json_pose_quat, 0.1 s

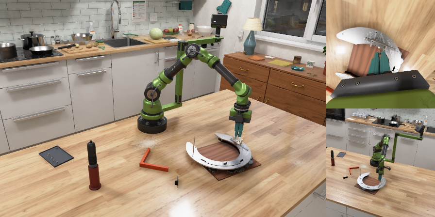R 443 197 102, 6 -1 -100, 89 46 5, 6. Camera 1101 -796 747, -71 56 -42, 61 79 3
{"arm": {"position": [0.443, 0.197, 0.102], "rotation": [0.027, 0.520, 0.854, 0.013], "gripper": 0.006}}

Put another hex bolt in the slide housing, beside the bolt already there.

{"arm": {"position": [0.430, 0.197, 0.095], "rotation": [0.031, 0.501, 0.865, 0.014], "gripper": 0.000}}
